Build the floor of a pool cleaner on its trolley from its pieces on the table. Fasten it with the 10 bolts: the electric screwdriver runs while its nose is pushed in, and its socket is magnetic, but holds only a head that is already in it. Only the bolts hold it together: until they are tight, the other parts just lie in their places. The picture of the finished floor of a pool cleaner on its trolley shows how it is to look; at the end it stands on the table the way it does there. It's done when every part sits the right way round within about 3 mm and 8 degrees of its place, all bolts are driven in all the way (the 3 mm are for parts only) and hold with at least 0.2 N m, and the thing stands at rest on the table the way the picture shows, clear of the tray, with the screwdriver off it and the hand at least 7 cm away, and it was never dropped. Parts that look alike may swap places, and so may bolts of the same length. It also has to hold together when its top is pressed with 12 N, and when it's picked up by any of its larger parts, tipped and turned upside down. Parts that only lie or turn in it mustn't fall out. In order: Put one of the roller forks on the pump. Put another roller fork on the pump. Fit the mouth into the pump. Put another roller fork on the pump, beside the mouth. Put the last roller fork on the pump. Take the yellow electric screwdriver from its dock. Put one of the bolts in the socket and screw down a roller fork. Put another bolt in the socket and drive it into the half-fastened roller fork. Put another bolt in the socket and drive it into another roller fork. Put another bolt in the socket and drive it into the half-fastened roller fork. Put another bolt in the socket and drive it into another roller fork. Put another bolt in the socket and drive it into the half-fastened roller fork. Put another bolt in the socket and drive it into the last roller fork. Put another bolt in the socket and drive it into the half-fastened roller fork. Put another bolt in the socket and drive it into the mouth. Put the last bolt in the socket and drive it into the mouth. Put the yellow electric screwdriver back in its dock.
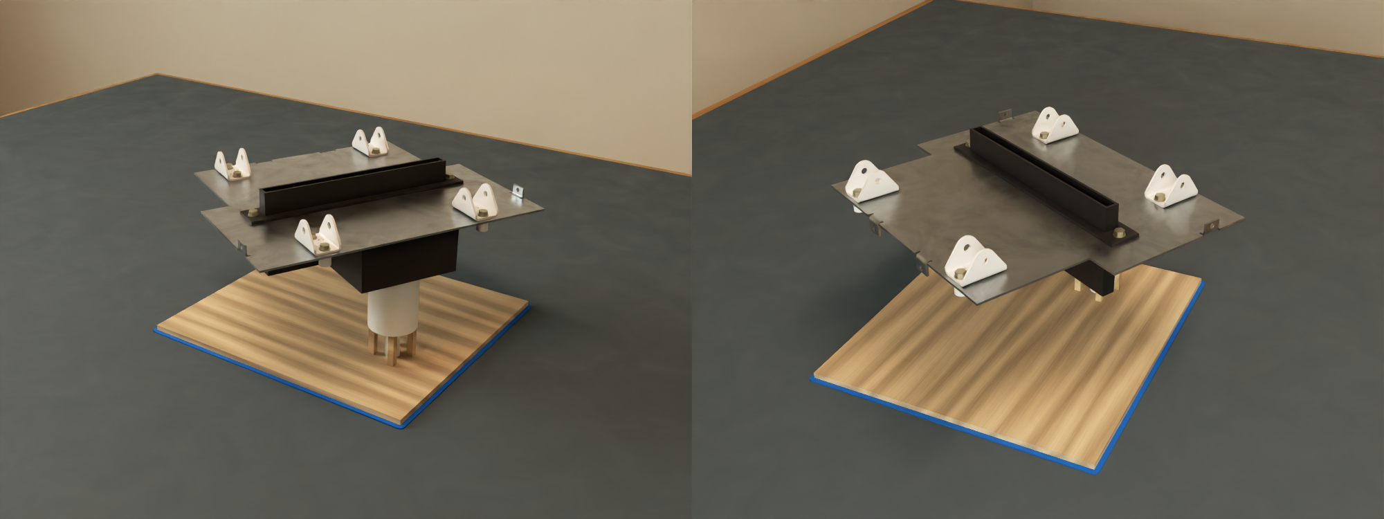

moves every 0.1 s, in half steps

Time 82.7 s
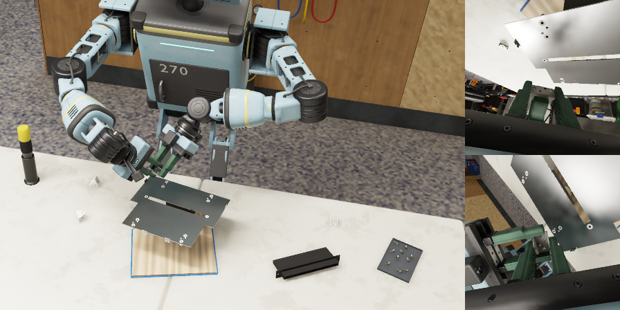C537 R464768583554570546447571454022e397722625 L463770583447571454565500424034e568717605

hold
hold
hold
L502498502
L505492505
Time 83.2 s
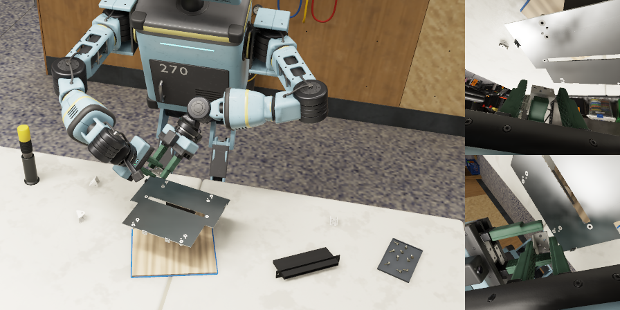C537 R464768583554570546447571454022e397722625 L463770583447571454565500424048e568716605

L512482510
L519470517
R502498500496496501500 L528458521
R502494502489488498500 L533448527
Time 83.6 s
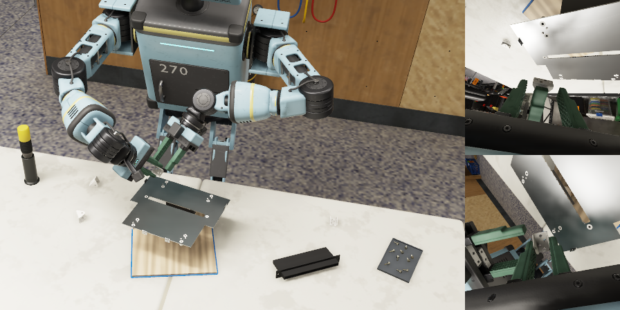C537 R464768583554571546447571453022e397722625 L467764586447571454565500424048e573713607

R505490505479478496500 L537440528
R505486507464466494500 L541436527
R508484511456454492500e488470502 L547440522
R511486514452444492500 L553452513
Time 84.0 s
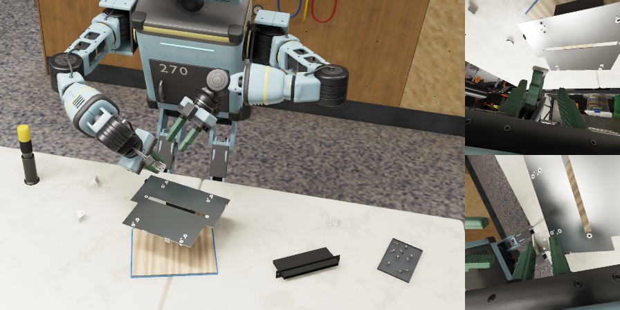C537 R465766584548578541461561431022e395717626 L475752591447571454565500424048e583705612

R513494516452438494500 L565470503
R515502516453436496500 L580488494
R513510514455434498500 L589496488e585504564
R506516511458432501500e502488500 L589500486
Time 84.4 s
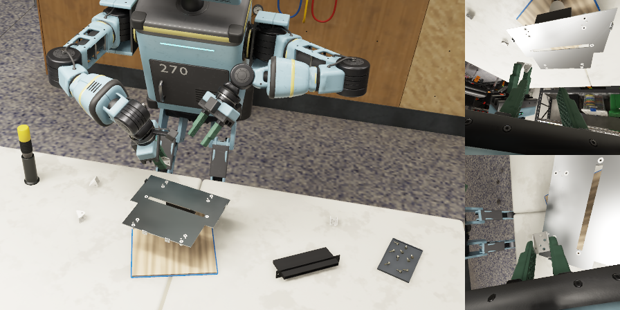C537 R468765588532590528509526404022e394714625 L493746591447571454565500424048e599704623

R499526508462430505500 L581502488e569514569
R498522498462428505500 L571496487
R494550499469426510500 L558512494
R493536493470422512500 L535498494
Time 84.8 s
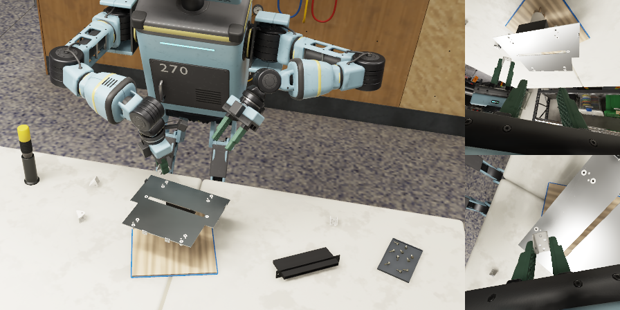C537 R468772589516598515559503419022e396713625 L509746589446571454565500424048e612707637

R495534497472426513500 L518498497
R495532497476436514500
R497524496484450511500
R499514496491468508500
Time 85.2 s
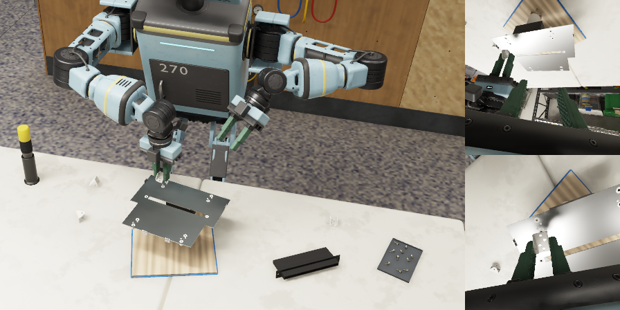C537 R467778588503600503588499453022e399714624 L511746589447571454565500424048e613707639

R500506498495482505500
hold
hold
hold
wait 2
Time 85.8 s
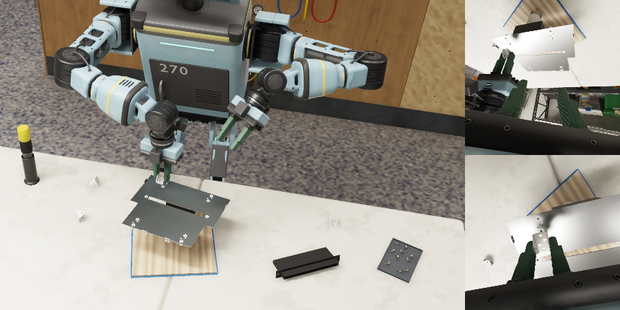C537 R467780588500600500593500463022e400713624 L511746589447571454565500424048e613707639

hold
hold
R500502500
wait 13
R501504506
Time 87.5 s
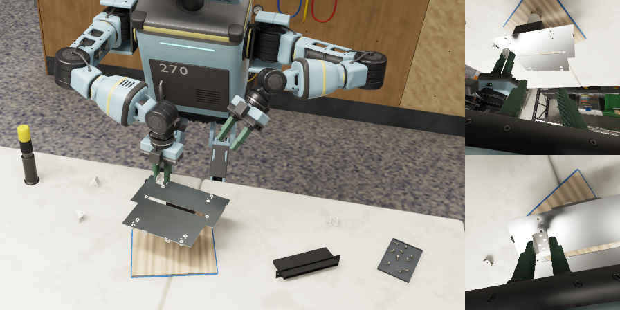C537 R467780588500600500593500463022e400714624 L511746589447571454565500424048e613707639

R504512513502498500500
R507518519
R510522521
R507518515502500500500
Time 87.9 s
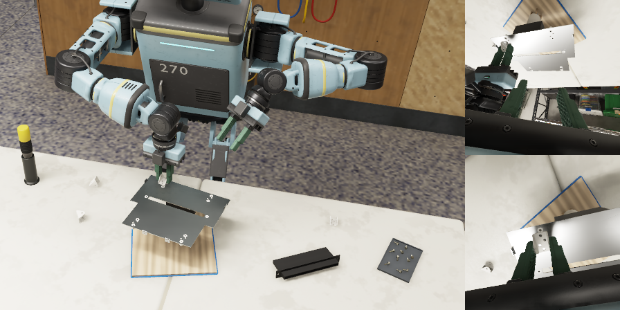C537 R468784592500600501593501464022e400715624 L511746589447571454565500424048e613707639

R503512506
R500510500
R500510500
R500508500e504496499
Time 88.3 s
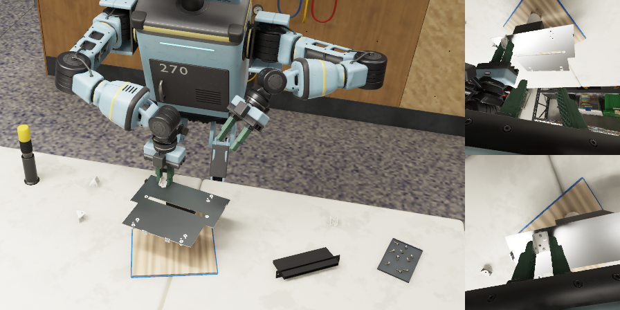C537 R468786592500600501593500464022e400717624 L511746589447571454565500424048e613707639

R500506500
R500504500
R500504500
hold
hold
hold
hold
hold
hold
hold
hold
hold
hold
hold
hold
hold
hold
hold
hold
hold
hold
hold
hold
hold
hold
R500502500
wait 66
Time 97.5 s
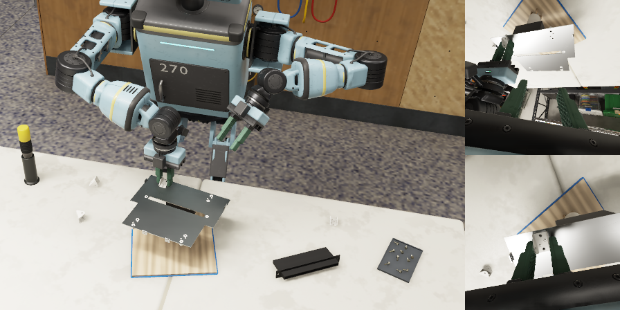C537 R468787592500600501593500464022e400716624 L511746589447571454565500424048e613707639

R500502500500500500516
hold
hold
hold
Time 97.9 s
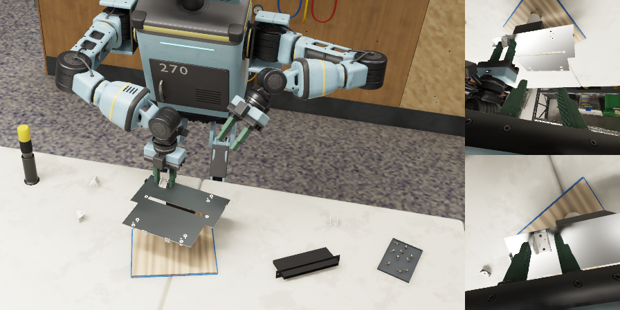C537 R468787592500600501593500464038e400717624 L511746589447571454565500424048e613707639

R500496500
R502490500
R500480500
R498468502
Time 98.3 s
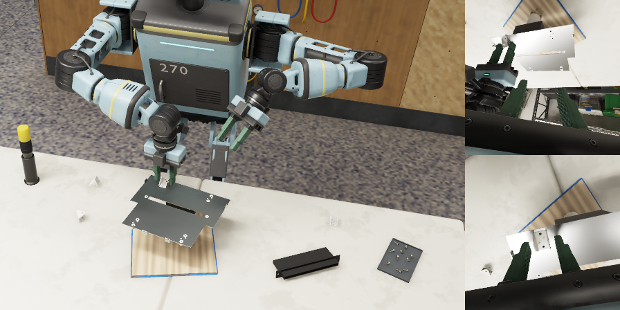C537 R469784592500600501593500464038e400715624 L511746589447571454565500424048e613707639

R491458506500506500500
R478456514500514500500
R460460525500522500500
R439468533500534500500
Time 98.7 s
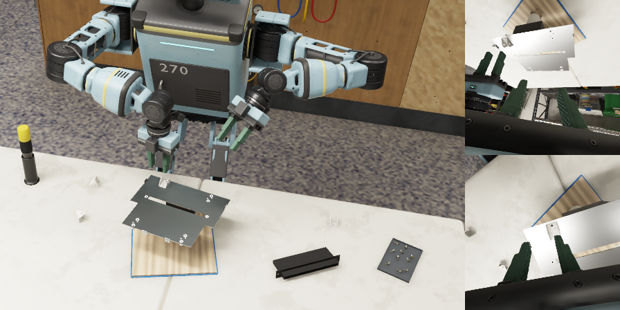C537 R462775596500600501588500452038e394710626 L511746589447571454565500424048e613707639

R428482539500540500500
R427498537500542500500
R429514537502544502500
R429532537502544502500
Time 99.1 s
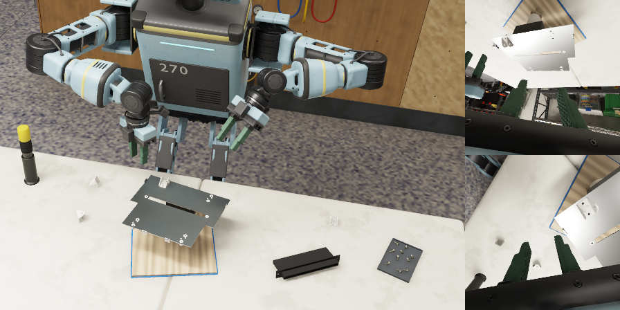C537 R446776605500600501568500426038e378709633 L511746589447571454565500424048e613707639

R430544539500544500504e438514540
R432550539500544500500
R433550536500544500500
R431550535500544500500
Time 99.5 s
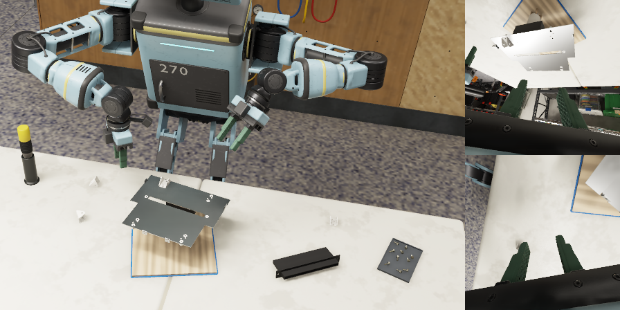C537 R431787613500600500540500408042e365713643 L511746589447571454565500424048e613708639

R427552535500546502500
R429552535500546500500
R433548534500544500500
R444540530500536500500e466512549
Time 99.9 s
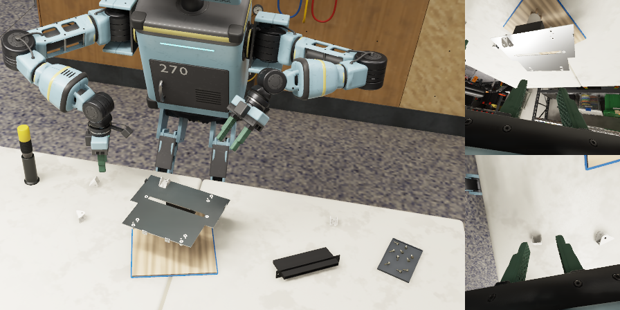C537 R416797620500600500507500400042e353719655 L511746589447571454565500424048e613707639

R458532526500528500500
R471520517500518500500
R482514511500510502500
hold
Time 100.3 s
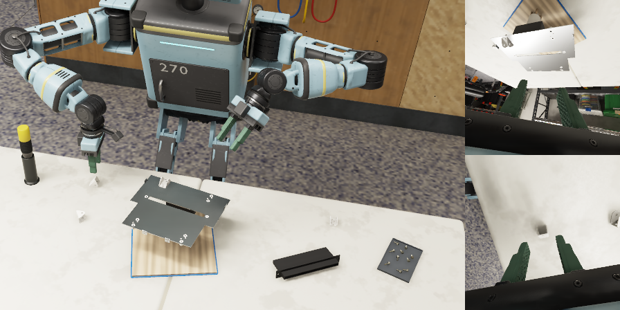C537 R411801624500600500494500400042e349720662 L511746589447571454565500424048e613707639

R498500500500502500500
hold
hold
hold
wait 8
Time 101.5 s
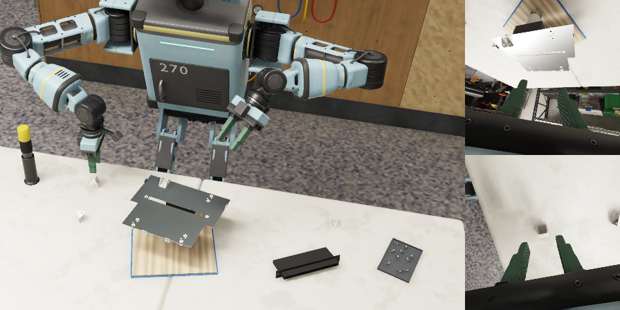C537 R410801624500600500494500400042e349720662 L511746589447571454565500424048e613707639

R500504500
R500516500
R498530500
R498544500
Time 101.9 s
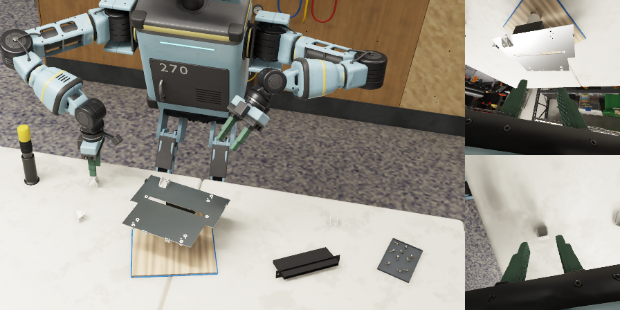C537 R410806624500600500494500400042e349722662 L511746589447571454565500424048e613707639

R500550500
R500544500
R500532500
R500518500500500500500
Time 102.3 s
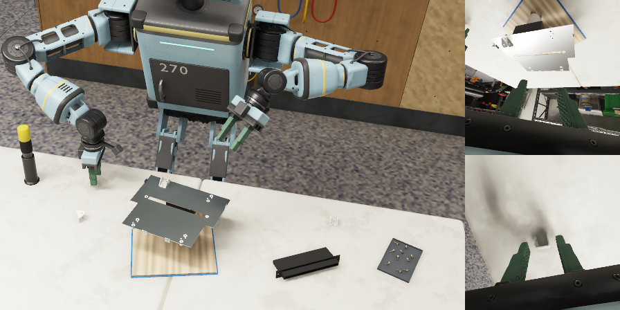C537 R410815624500600500494500400042e351727661 L511746589447571454565500424048e613707639

R500510500
hold
hold
R500500500500500500494
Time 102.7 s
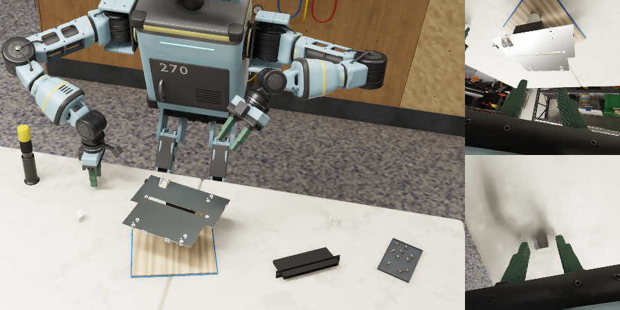C537 R410815624500600500494500400041e351728660 L511746589447571454565500424048e613707639

hold
R500500500500500500485
hold
R500500500500500500491
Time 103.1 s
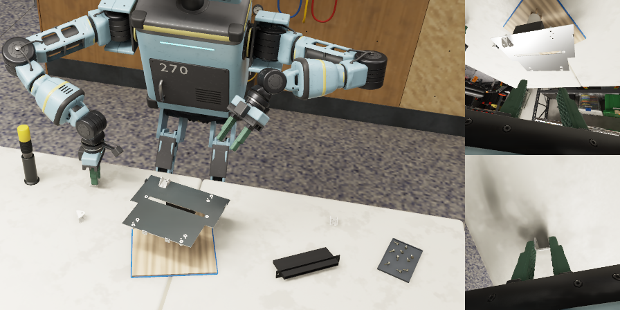C537 R410815624500600500494500400022e351728660 L511746589447571454565500424048e613707639

hold
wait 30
R500498500 L498500500502498502500
R500492500 L490502502509494505500
R502484500498500498500 L476506502520488509500
